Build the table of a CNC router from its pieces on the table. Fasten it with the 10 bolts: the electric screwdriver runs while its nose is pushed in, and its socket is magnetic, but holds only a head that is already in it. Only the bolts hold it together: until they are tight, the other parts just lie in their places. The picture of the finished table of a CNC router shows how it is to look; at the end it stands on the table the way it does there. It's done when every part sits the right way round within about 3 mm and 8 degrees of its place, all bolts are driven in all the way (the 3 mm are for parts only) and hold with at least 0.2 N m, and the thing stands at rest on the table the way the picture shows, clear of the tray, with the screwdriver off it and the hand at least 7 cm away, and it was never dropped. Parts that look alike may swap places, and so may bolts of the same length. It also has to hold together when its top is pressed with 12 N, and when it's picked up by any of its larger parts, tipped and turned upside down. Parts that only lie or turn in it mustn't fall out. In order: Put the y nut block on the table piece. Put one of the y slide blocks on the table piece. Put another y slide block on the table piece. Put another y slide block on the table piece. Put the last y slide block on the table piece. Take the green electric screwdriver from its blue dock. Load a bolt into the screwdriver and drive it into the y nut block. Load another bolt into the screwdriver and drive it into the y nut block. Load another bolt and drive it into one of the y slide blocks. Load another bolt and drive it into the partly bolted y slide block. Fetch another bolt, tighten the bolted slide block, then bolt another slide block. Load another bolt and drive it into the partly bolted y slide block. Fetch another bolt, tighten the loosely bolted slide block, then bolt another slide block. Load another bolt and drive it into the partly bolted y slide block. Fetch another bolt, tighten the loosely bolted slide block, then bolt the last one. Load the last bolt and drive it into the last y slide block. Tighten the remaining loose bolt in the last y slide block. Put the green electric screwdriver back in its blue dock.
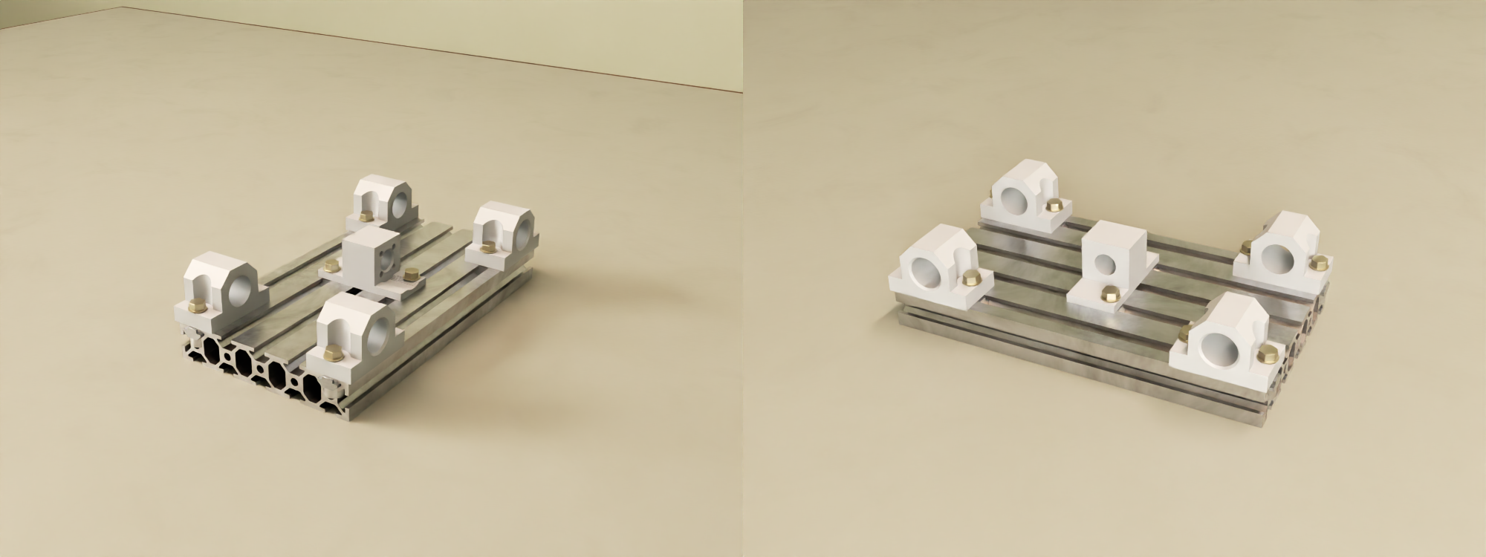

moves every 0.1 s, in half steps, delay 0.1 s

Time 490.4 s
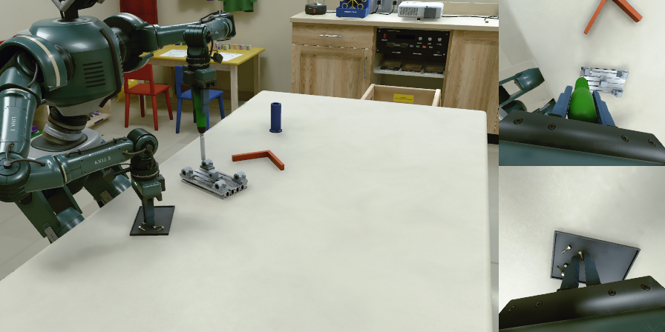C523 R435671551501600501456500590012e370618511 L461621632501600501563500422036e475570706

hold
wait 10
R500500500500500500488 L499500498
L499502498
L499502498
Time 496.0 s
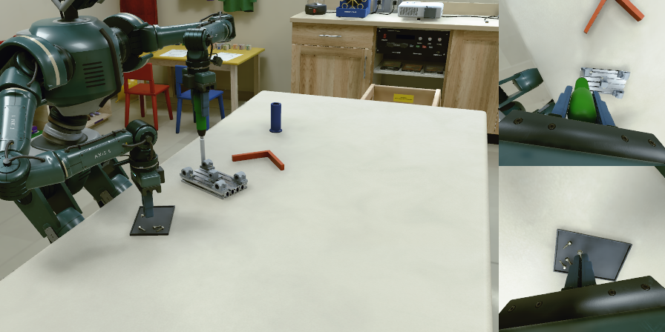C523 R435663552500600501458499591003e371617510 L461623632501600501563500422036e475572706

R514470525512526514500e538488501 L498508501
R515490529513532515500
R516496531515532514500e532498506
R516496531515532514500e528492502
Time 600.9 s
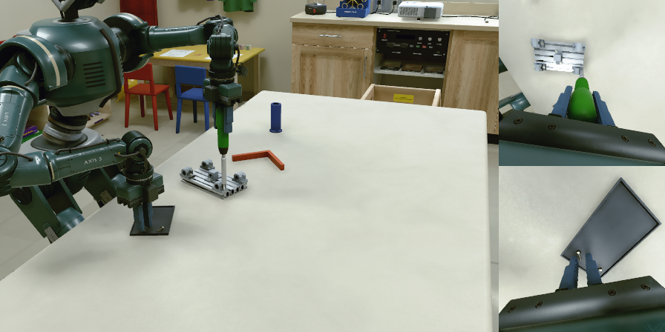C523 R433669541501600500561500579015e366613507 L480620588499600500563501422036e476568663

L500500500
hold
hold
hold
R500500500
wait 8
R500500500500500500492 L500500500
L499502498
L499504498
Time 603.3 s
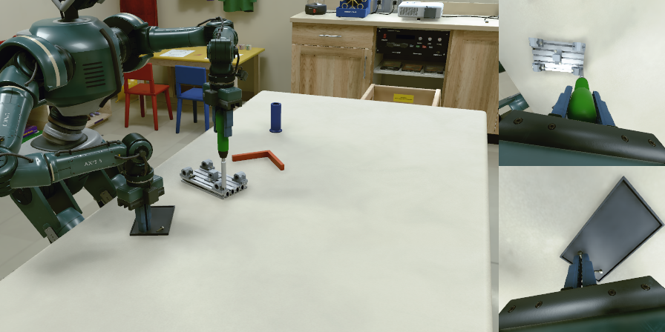C523 R433671542501600500560500580004e366614507 L480623588499600500563501422036e476570663

R500500500500500500495
hold
hold
hold
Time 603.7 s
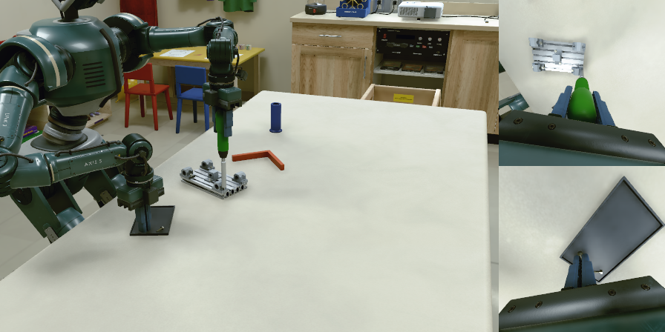C523 R433671542501600500560500580003e366614507 L480623588499600500563501422036e476570663

hold
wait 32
R500498500
R500480500 L500502500
R500458500500502500500 L500504500
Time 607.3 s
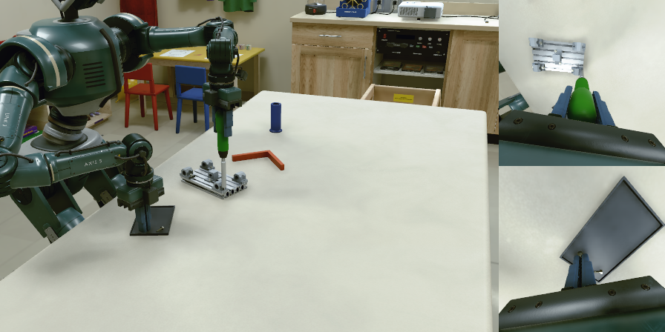C523 R433671542501600500560500580003e366614507 L480623588499600500563501422036e476570663

R505444509506506500500 L500508500
R509440519510514502500 L500510500
R513458531515522502500
R516486539523526502500
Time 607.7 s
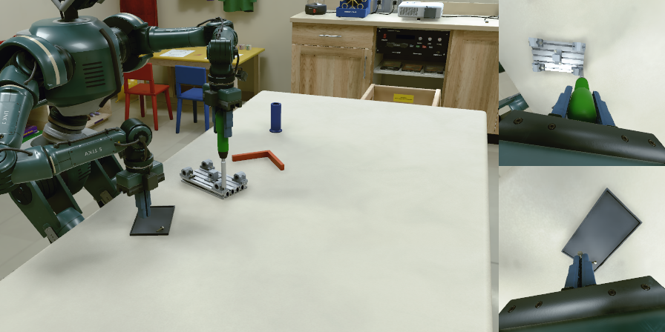C523 R434660543501600503565497576003e368611507 L480623588499600500563501422036e476570663

R518500542525528502500 L500508500
R520500544525530502500
R520498544524530503500e508512506
R520498544524530503500
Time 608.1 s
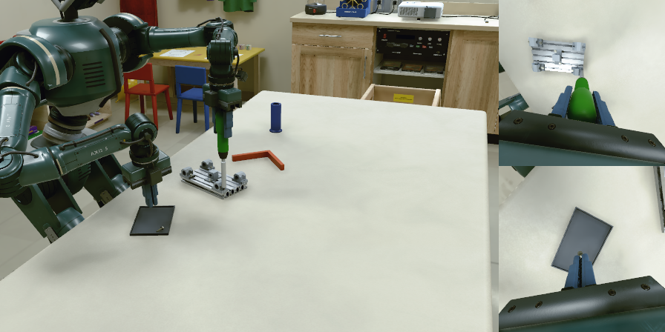C523 R437658553501598520579486560003e370615509 L480623588499600500563501422036e476570663

R521498543525528502500
R520498541524530500500
R520498541524530500500 L500508500
R521498543525530502500
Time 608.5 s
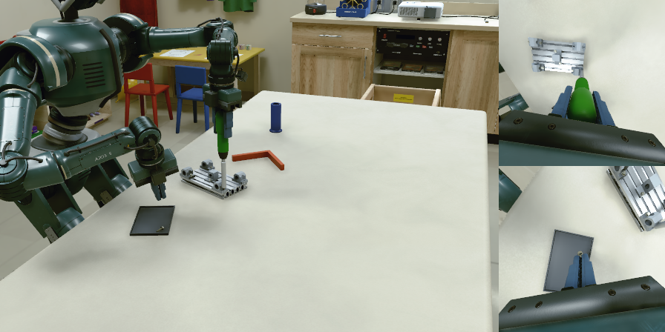C523 R441658562506593537590479538003e371618510 L480623588499600500563501422036e476570663

R521498540525528502500
R523498538523528502500
R521498540523530502500 L500508500
R521498540525530502500
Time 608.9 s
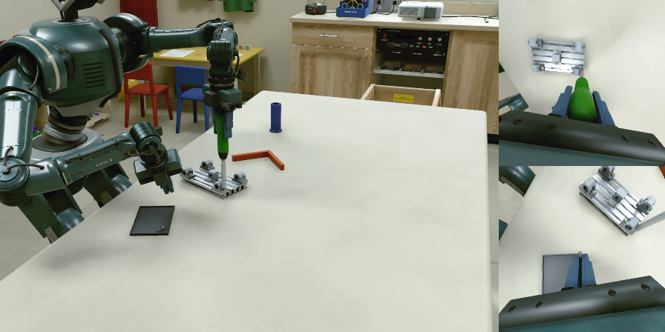C523 R445657571514585551596476513003e370623513 L480623588499600500563501422036e476570663

R523496541525530502500
R523496541524530503500
R523496538523530502500 L500508500
R523496538524530500500
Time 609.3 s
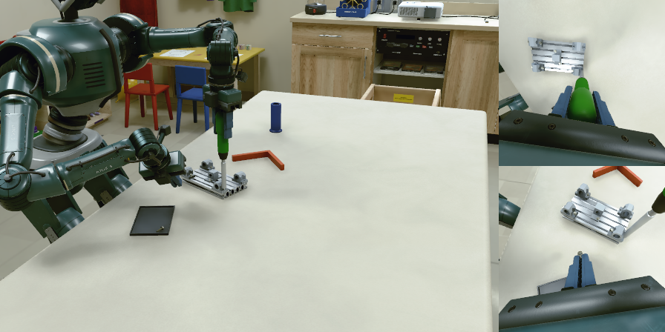C523 R450657581525575561597479487003e369628517 L480624588499600500563501422036e476571663

R523496538525528502500
R522496537525528502500
R523496536523530502500 L500508500
R523498536523530502500
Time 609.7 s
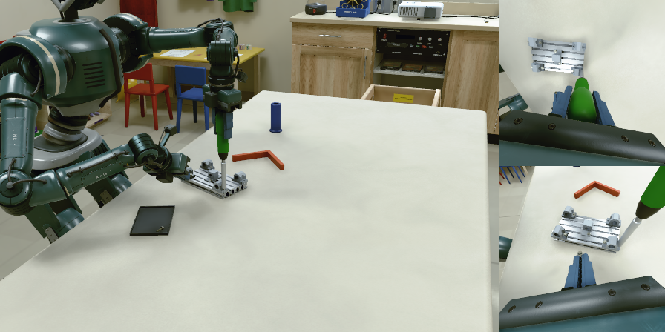C523 R454656588536565567593484466003e366634522 L480624588499600500563501422036e476571663

R523496536525530502500
R523498536525530502500 L500508500
R524512537520524501500
R526528536514518501500
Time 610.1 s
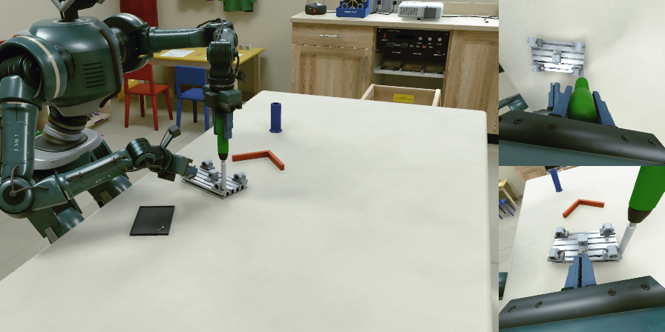C523 R459655597552552567581495441003e363641530 L480624588499600501563501422036e476571663

R522538528508512501500
R516540518
R508532509 L500508500
R504522505
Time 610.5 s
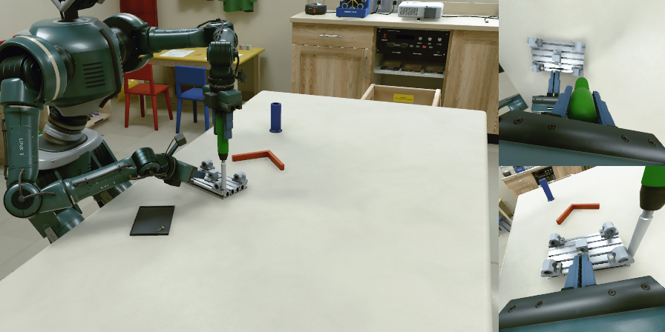C523 R463661604558548566575500434003e363646538 L480624588499600500563501422036e476571663

R500516500
R500512500
R500508500 L500508500
hold
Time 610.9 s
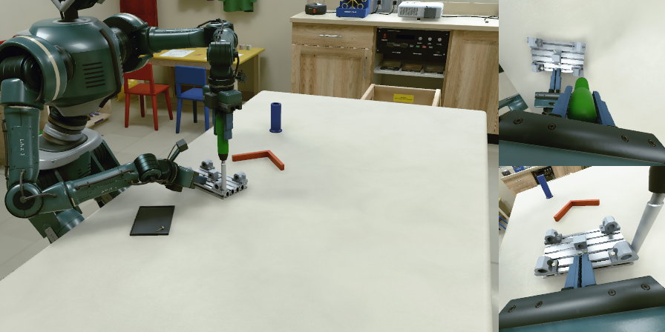C523 R464665605558547566575500434003e363646539 L480624588499600500563501422036e476571663

R499506498 L500508500
hold
hold
L500508500
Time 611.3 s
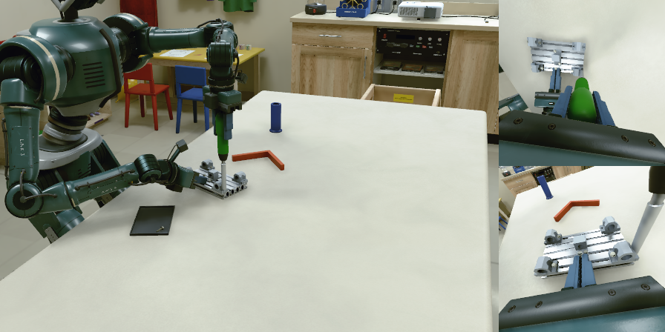C523 R464665605558547566575500434003e363646539 L480625588499600500563501422036e476571663

hold
hold
hold
hold
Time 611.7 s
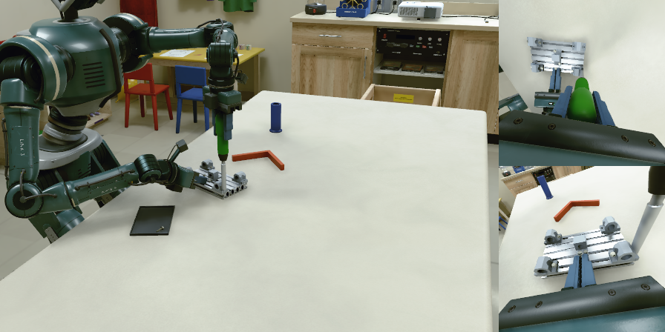C523 R464665605558547566575500434003e363646539 L480625588499600500563501423036e476571663

hold
hold
hold
hold
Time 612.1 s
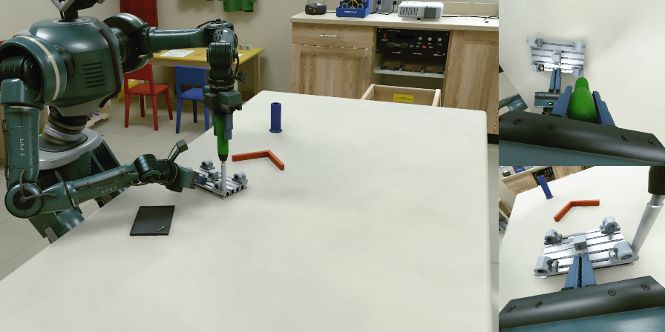C523 R464665605558547566575500434003e363647539 L480625588499600500563501422036e476571663

hold
L500506500
L500498500
L500488500
L500480500
L498470501
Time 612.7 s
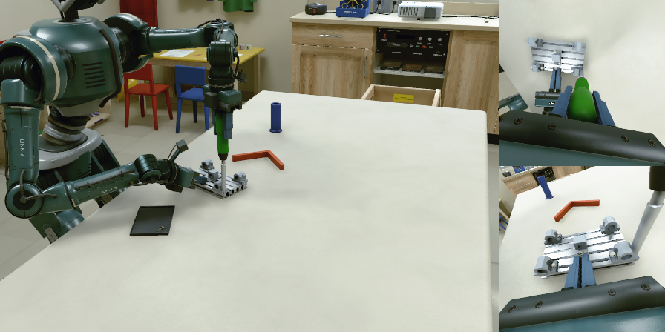C523 R464665605558547566575500434003e363647539 L480624588499600500563501422036e476571663

L492466507
L486468512
L479478521
L471492528
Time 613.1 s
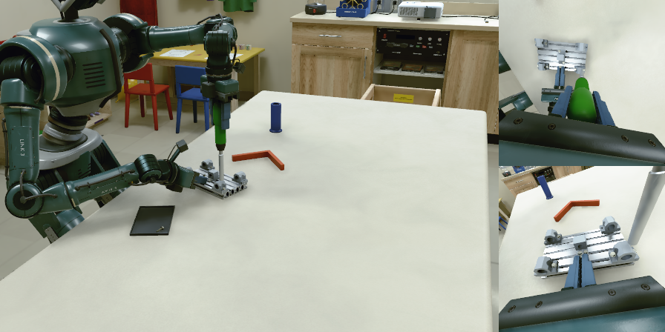C523 R464665605558547566575500434003e363647539 L478617590499600500563501422036e476568665

L476508524
L486516512
L495512504e501500504
hold
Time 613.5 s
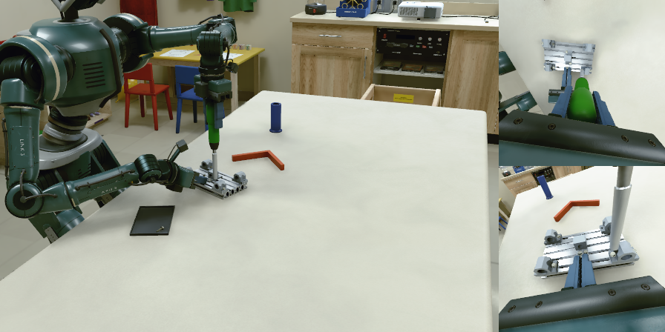C523 R464665605558547566575500434003e363647539 L473619594499600500563501422036e477569669

hold
hold
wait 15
L500504500
L500512500
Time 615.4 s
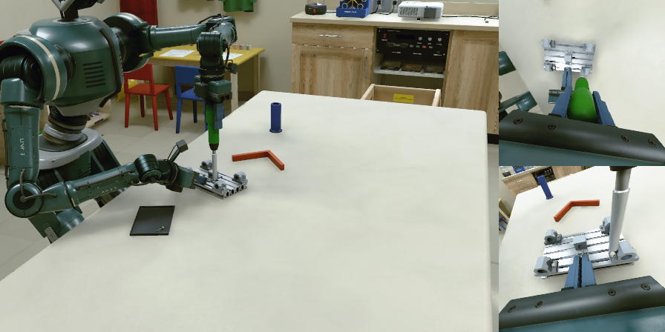C523 R464665605558547566575500434003e363646539 L473619594499600500563501422036e477568669

L502514499
L502512499
L500508500
L500508500
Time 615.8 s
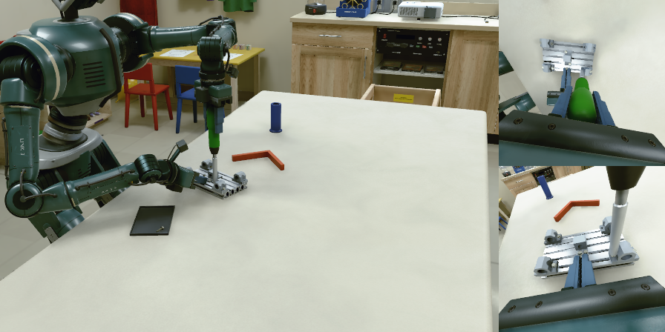C523 R464665605558547566575500434003e363646539 L473622594499600500563501422036e477570669

hold
L500504500
hold
hold
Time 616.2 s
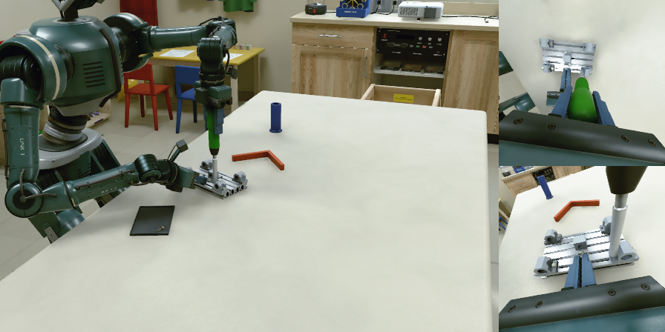C523 R464665605558547566575500434003e363646540 L473623594499600500563501422036e477570669

hold
hold
hold
hold
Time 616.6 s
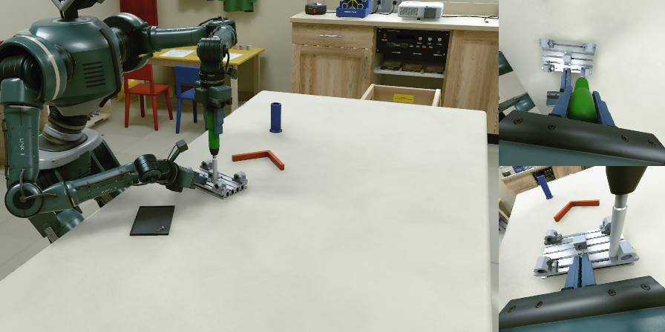C523 R464665605558547566575500434003e363646540 L473623594499600500563501422036e477570669

hold
hold
hold
L500502500
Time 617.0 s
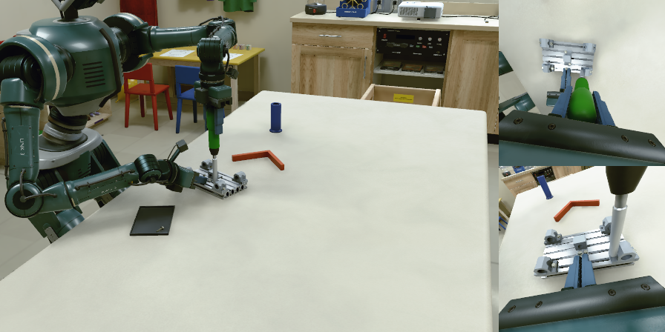C523 R464665605558547566575500434003e363646540 L473623594499600500563501422036e477570669

L501500502
hold
L501500502
L501498502
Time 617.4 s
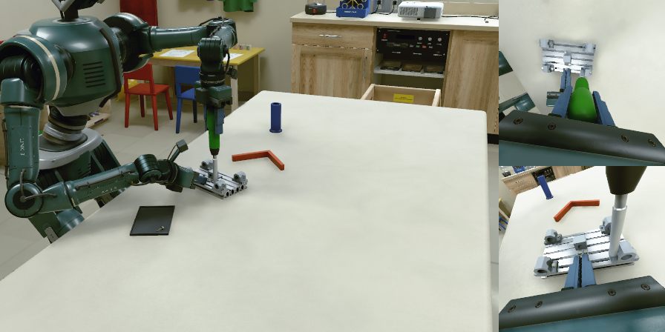C523 R464665605558547566575500434003e363646540 L474623594499600500563501422036e478570669

hold
hold
L500500500
hold
